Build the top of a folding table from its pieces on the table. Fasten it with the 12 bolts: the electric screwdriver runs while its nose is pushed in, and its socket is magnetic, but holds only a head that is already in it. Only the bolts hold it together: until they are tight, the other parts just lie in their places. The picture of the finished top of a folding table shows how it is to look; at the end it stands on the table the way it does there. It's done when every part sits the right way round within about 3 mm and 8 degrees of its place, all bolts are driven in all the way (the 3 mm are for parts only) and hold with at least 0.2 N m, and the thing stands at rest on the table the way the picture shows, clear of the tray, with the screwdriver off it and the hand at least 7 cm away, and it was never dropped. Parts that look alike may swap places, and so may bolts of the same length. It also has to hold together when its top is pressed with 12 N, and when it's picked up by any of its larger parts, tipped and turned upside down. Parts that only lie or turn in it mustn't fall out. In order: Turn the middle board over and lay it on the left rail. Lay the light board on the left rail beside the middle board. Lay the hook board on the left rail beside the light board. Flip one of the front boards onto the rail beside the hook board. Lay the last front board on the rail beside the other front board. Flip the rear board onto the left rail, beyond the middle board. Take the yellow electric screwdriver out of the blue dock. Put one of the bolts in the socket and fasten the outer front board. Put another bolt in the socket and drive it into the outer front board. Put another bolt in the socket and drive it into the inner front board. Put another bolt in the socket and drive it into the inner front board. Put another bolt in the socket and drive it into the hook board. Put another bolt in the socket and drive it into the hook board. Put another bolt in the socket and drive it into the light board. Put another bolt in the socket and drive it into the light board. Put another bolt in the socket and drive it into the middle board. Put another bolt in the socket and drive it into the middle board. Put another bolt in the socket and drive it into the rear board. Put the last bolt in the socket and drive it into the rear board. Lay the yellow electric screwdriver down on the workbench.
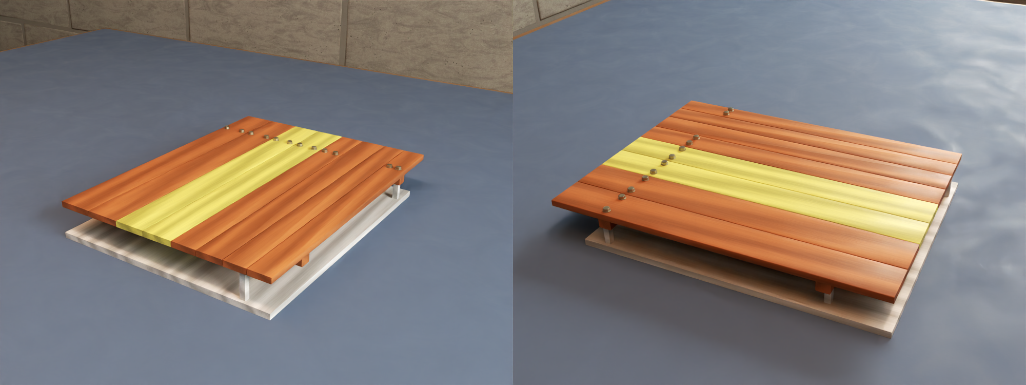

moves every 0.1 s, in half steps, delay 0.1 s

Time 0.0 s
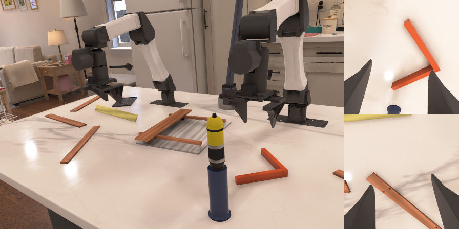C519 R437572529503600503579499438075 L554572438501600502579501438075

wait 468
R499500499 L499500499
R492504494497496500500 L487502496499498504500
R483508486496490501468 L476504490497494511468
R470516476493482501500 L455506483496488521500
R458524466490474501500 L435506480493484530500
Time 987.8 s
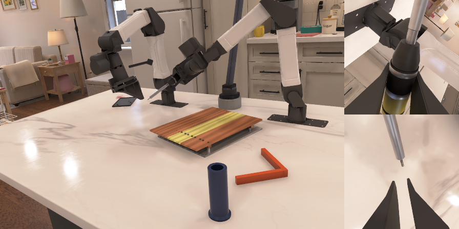C519 R464573538535593488536475410016 L497566554468539586440421513031

R492490486500500500495 L487422422527470499500
R493484473499498501500 L482424408530464496500
R494480458497496503497 L477424401533462493500
R503478441494494506500 L473426400534462491500
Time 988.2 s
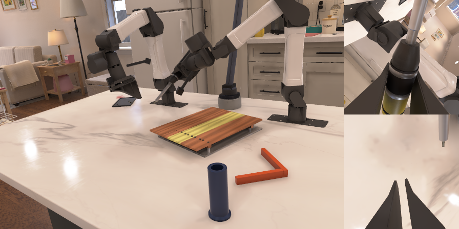C519 R463571535535593488536475410011 L497560539454532583429431488031

R513482428493494507500 L472430398535462493500
R525492421492494506500 L472436395537464494500
R535504417489492506500 L472438393537466494500
R548520421489492506500 L474442390537466497500
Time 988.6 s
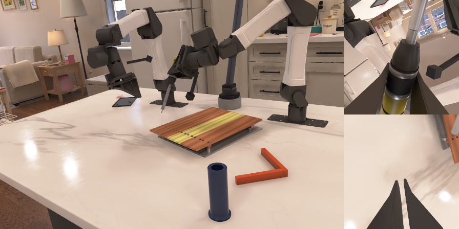C519 R465567522531594485541472413008 L493554519436522573427452451031

R558532428486492506500 L477448390537468497500
R566542433484492504500 L483448390535470499500
R572552442486492503500 L490448391535472499500
R572554453487492501500 L494450401531476503500
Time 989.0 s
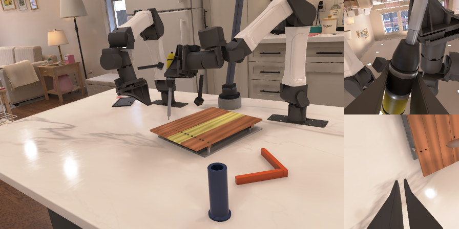C519 R476573507528593477548466419008 L490551497421513560439481424031

R566550465489492500500 L498454414525480506500
R555546473493494499500 L501464434517486508500
R542542480496496499500 L503472452510490510500
R528538489499498501500 L501480470504494510500
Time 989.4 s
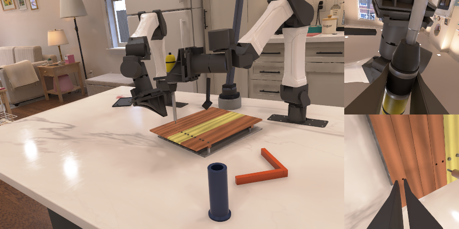C519 R488582499529591471552460425008 L490549480413507549452504413031

R516534499 L500484486
R504530504506500503500 L499482496
R499528507507500504500
R497530508510500504500
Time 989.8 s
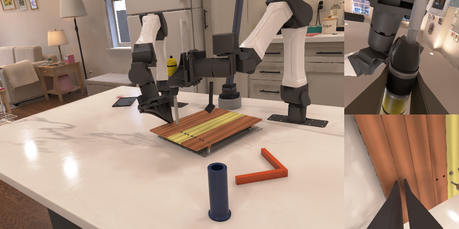C519 R492587498529591471553459426008 L491552477411506546455509411031

R497538511511500506500 L496470496
R497542514513500504500
R497544517
R497544517514500506500
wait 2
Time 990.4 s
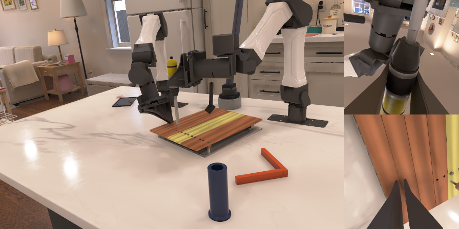C519 R492587498528592471553460425008 L491552477411506546454509411031

hold
hold
hold
hold
hold
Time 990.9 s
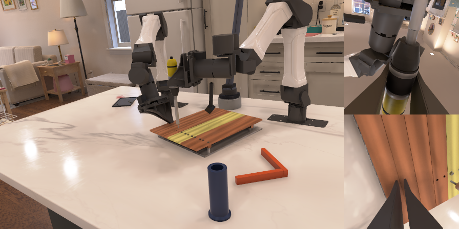C519 R492587498528592471553460425008 L491552477411506546454509411031

hold
hold
hold
hold
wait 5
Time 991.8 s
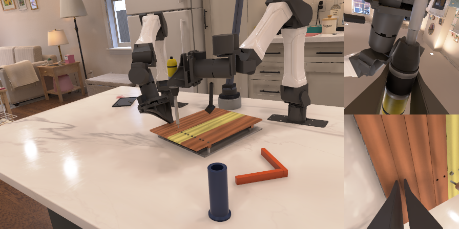C519 R492587498528592471553460425008 L491552477411506546454509411031

hold
hold
hold
hold
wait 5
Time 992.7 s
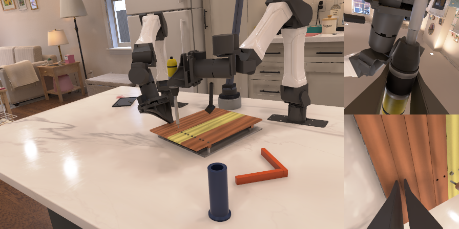C519 R492587498528592471553460425008 L491552477411506546454509411031

hold
hold
L494472497492500514500
L494478497
L497482494
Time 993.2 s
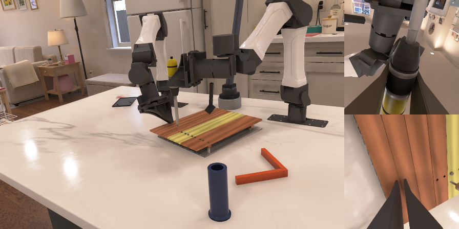C519 R492587498528592471553460425008 L491552477411505546454509411031

L497482494
L494478497
L494474497
hold
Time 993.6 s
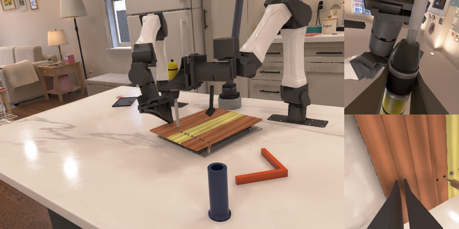C519 R492587498528592471553460425008 L491554477411505546454509411031

hold
hold
hold
hold
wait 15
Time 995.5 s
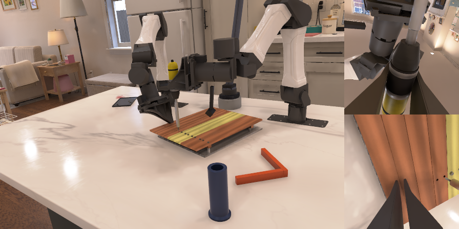C519 R492587498528592471553460425008 L491554477411505546454509411031

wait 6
L494472497
L496474499492500514500
L499476496
L497478494494500511500
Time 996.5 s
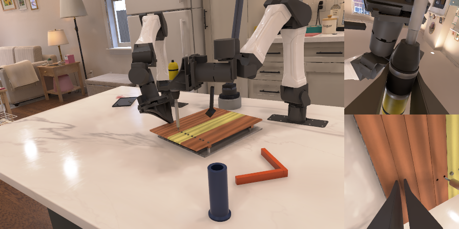C519 R492587498528592471553460425008 L491555477411505546454508411031

L494480497494500508500
L494488497496500507500
L497502494499500501500
L497506497
hold
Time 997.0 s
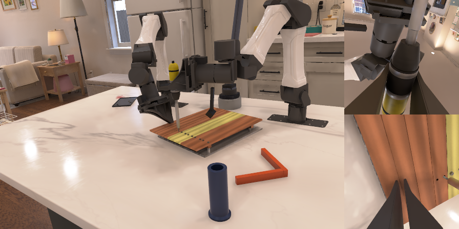C519 R492587498528592471553460425008 L492556477411505546454508412031

L497506497500498500500
hold
L500506494
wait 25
L500504497
L500498497499500501500
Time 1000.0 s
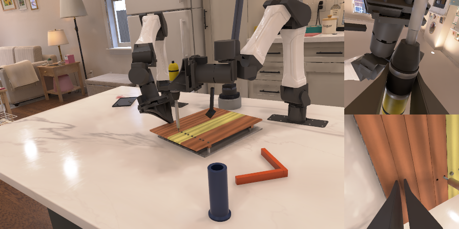C519 R492587498528592471553460425008 L492555477411505546454508411031

L501492499499500504500
L501488499497500506500
L503486497
hold
L501490499
L500496497499500501500
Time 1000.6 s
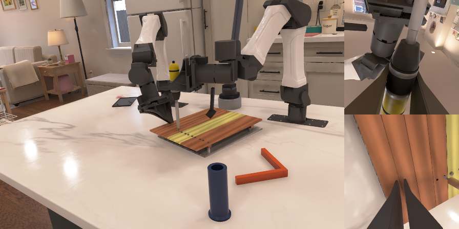C519 R492587498528592471553460425008 L492555477411504546454508412031

L500500497
L500502500
hold
L501502496
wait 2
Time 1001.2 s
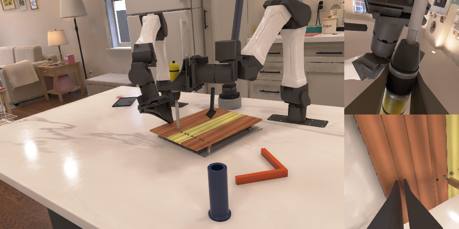C519 R492587498528592471553460425008 L492555477411504546454508412031

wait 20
L500500497
L501494499499500501500
L503488497497500503500
L503486497
L501484496
L500480497497500506500
L500482497
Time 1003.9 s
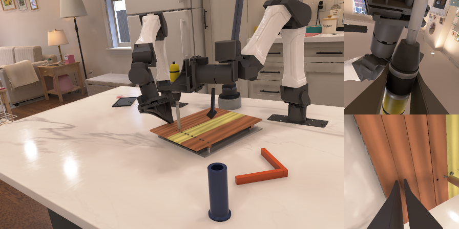C519 R492587498528592471553460425008 L492556477412505546454508412031

L499488499499500504500
L499492499
hold
hold
hold
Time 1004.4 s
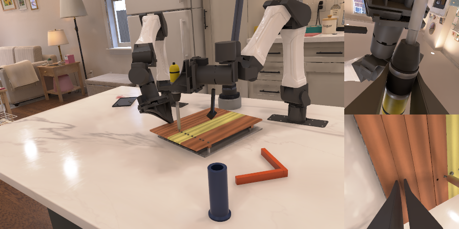C519 R492587498528592471553460425008 L492557477411505546454508411031

hold
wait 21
L499498499500500500500
L500510500503500497500
L504520499504498493500
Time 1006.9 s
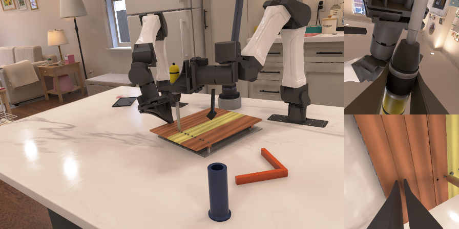C519 R492587498528592471553460425008 L492557477411505546454509411031

L507528501506498492500
L510540501507498487500
L511554503511498483500
L513566504513498479500
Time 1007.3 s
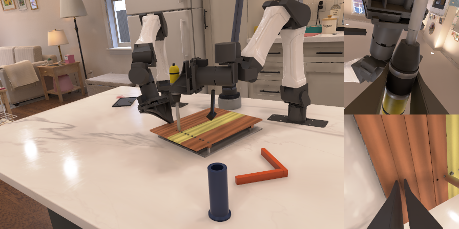C519 R492587498528592471553460425008 L492558477411505546455508411031

L516576507516498476500
L520586506517498472500
L523598511518498467500
L523598511520498466500
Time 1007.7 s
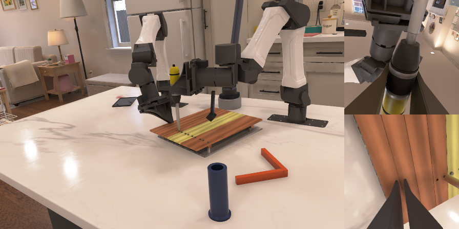C519 R492587498528592471553460425008 L492559477411505546455509411031

L524598510
L523598511
hold
L523598508
